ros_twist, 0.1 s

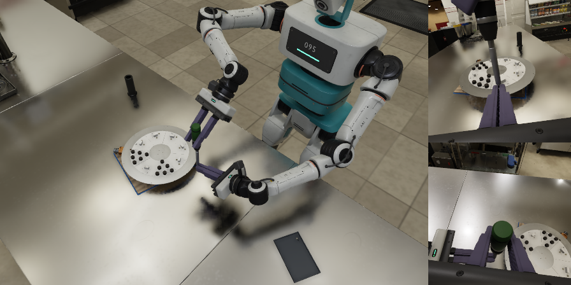R 650 -31 262, 71 3 -71, 4 -100 -1, 30. L 631 -19 110, 16 -93 -34, -99 -17 0, 2. Base. Camera 1029 515 1025, -43 -49 -76, -77 64 1

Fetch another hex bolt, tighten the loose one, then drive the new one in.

right_twist: {linear: {x: -0.003, y: 0.005, z: -0.005}, angular: {x: -0.01, y: 0.00, z: 0.59}}
right_gripper: {position: 0.000}
left_twist: {linear: {x: 0.000, y: 0.000, z: 0.000}, angular: {x: 0.00, y: 0.00, z: 0.00}}
left_gripper: {position: 0.000}
cmd_vel: {linear: {x: 0.000, y: 0.000}, angular: {z: 0.00}}
